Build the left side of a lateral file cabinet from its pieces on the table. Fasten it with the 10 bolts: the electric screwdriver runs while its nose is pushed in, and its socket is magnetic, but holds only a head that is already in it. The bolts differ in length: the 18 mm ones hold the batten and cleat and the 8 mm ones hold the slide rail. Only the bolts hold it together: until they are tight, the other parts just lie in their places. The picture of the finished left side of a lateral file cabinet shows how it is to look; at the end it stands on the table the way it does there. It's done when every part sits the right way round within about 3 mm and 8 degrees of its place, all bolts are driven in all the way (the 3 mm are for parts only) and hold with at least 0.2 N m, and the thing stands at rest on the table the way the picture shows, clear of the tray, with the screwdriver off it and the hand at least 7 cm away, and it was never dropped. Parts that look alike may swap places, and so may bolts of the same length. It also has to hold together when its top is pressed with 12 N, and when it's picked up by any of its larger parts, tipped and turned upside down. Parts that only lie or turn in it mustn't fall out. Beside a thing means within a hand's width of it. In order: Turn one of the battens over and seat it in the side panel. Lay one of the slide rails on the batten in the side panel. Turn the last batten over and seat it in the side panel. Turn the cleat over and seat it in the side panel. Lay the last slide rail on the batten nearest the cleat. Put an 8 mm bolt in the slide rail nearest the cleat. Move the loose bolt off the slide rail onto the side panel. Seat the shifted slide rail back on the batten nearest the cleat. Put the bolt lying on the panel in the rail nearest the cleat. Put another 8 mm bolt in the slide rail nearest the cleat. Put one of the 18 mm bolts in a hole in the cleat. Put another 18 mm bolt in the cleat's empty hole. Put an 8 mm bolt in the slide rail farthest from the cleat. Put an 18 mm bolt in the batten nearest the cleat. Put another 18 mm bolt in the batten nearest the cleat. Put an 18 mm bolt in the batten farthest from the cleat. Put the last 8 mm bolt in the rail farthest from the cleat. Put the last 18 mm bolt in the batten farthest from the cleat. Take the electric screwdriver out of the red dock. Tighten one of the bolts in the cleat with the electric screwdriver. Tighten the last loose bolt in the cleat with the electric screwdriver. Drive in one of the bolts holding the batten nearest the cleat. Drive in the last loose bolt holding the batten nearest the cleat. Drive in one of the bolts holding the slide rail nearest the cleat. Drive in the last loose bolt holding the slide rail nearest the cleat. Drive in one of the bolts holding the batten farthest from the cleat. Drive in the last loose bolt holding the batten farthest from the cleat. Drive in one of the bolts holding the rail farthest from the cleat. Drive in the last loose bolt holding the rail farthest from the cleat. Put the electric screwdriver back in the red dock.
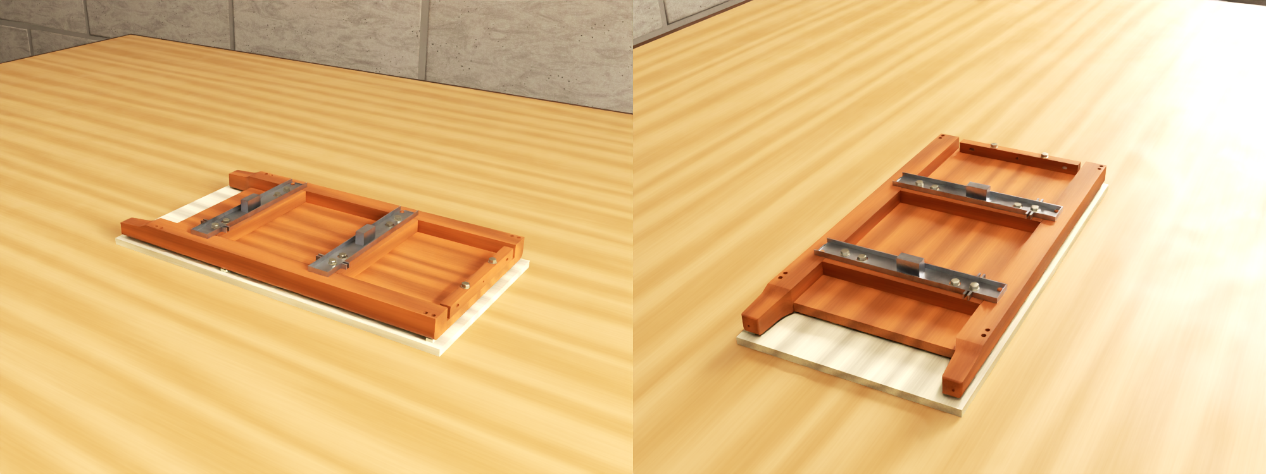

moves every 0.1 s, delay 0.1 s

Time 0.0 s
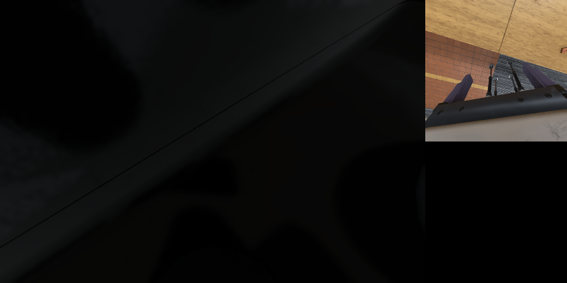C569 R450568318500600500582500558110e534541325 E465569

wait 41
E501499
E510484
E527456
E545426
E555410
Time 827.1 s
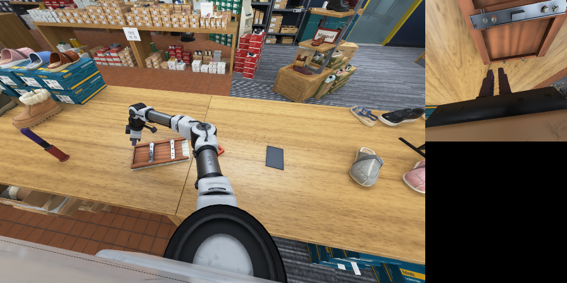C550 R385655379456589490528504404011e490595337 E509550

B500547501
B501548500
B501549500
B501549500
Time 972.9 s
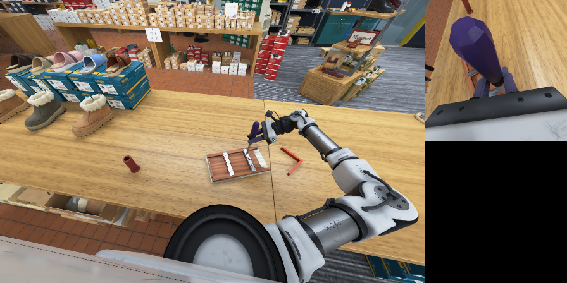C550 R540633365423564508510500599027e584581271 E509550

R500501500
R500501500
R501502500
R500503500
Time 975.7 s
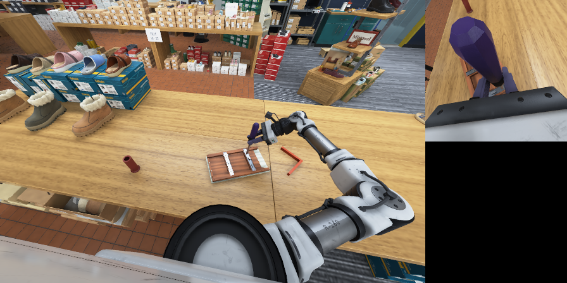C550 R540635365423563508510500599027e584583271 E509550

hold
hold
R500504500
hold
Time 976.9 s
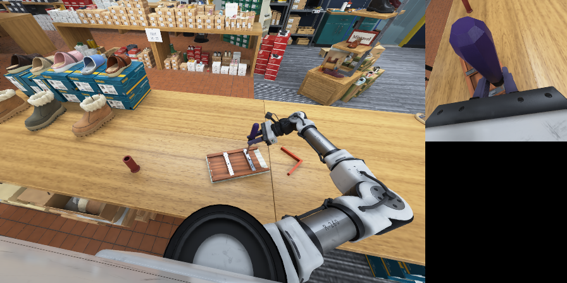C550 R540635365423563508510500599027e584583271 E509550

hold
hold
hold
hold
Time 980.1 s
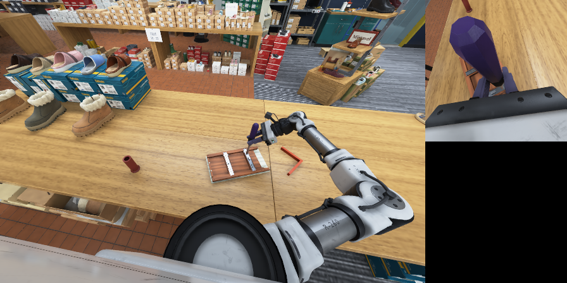C550 R540636365423564508510500599027e584583271 E509550

hold
hold
hold
hold
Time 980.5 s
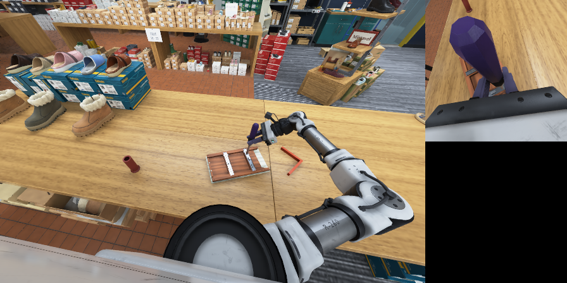C550 R540636365423564508510500599027e584583271 E509550

hold
hold
hold
hold
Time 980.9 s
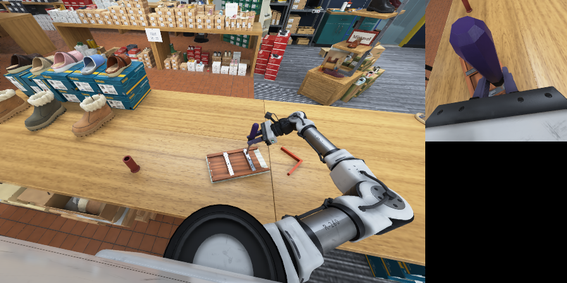C550 R540636365423564508510500599027e584583271 E509550

hold
hold
hold
hold
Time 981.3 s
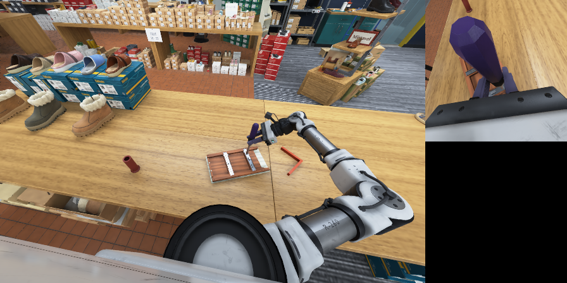C550 R540636365423564508510500599027e584583271 E509550

hold
hold
hold
hold
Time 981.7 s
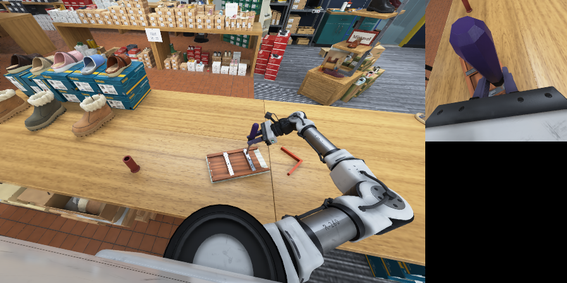C550 R540636365423564508510500599027e584583271 E509550

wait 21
R500501501499500500500
R499500503497500499500
R499500507493500498500
R498501512488500497500
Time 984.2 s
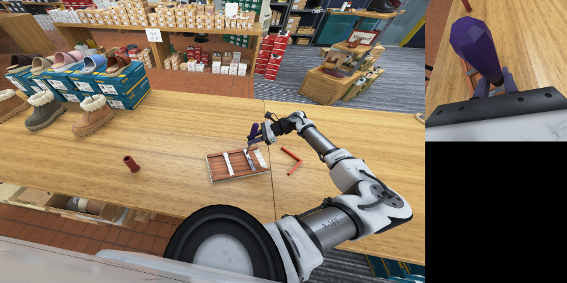C550 R540636366423564507510501599027e584582272 E509550

R498502516483501497500
R497503519481501496500
R497504518482500496500
R497504516485500496500
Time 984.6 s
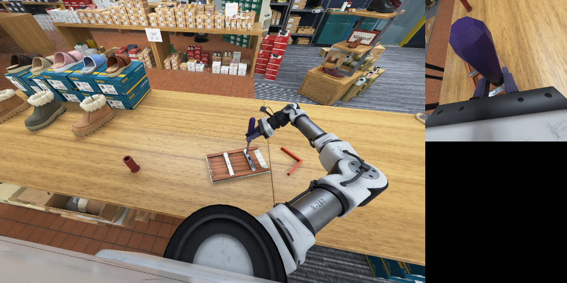C550 R539636370425566495511519598027e578579287 E509550

R498502512488500497500
R499499508492500498500
R499496505496500499500
R500494502
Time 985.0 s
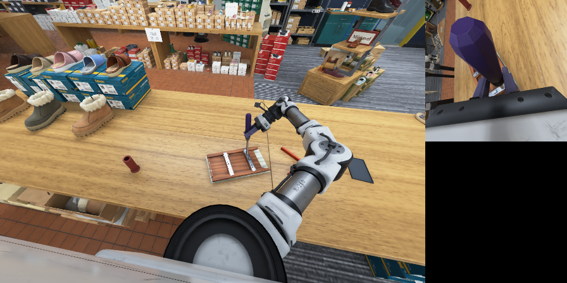C550 R538637377429567480512540591027e570578300 E509550

R500492498503500501500
R502489493510500502500
R503487488516500504500
R504488484522500505500
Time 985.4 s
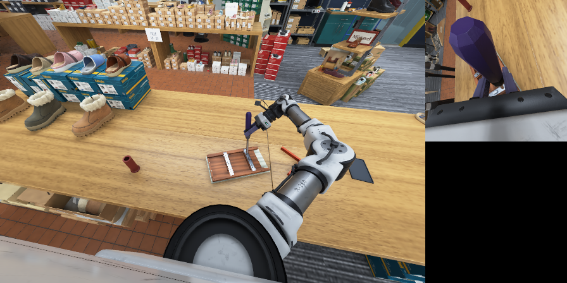C550 R538635376428568483512536593027e572577298 E509550

R504492482524500505500
R504497484521500504500
R502501489515500503500
R501503495508500502500
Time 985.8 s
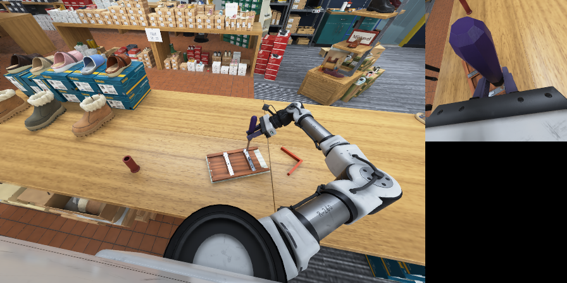C550 R539632370425566504510506599027e582579278 E509550

R500503498
hold
R500501500
hold
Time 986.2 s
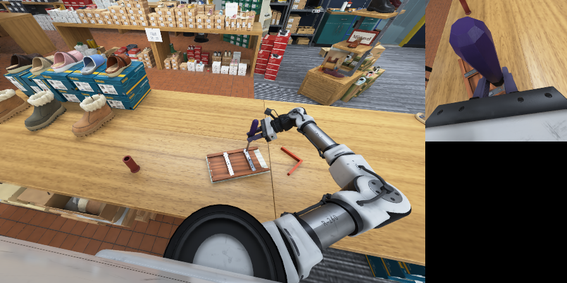C550 R539633368423564508510500599027e584581274 E509550

hold
R500499500
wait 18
R500500500
R499502500
R499503500
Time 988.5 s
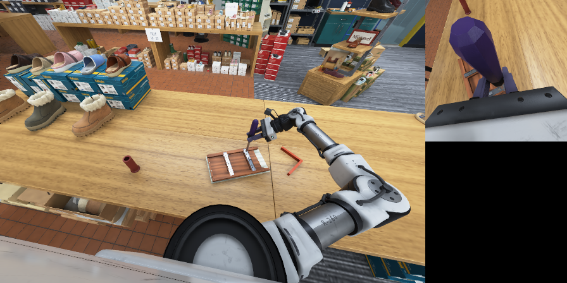C550 R540633368423564508510500599027e583581274 E509550

hold
R500501500
R500501500
R500502499
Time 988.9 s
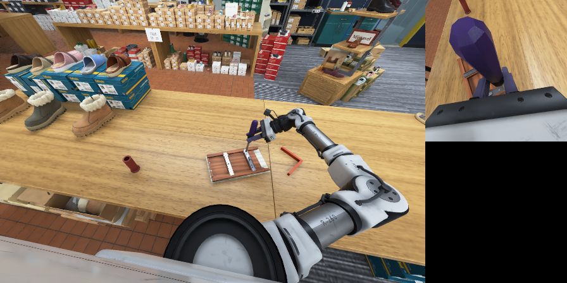C550 R539634368423564508510500599027e583582274 E509550

R500502499
R500502500
R500503500
R500504500
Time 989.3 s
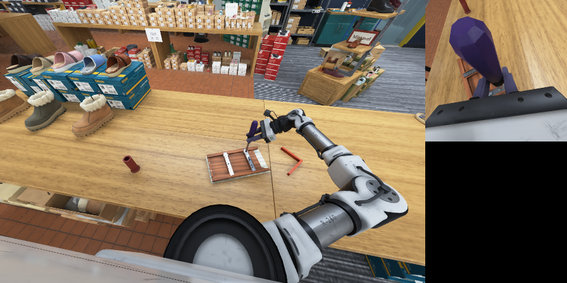C550 R539635368423564508510499599027e583582274 E509550

hold
R500503501
R500503501
R500504500
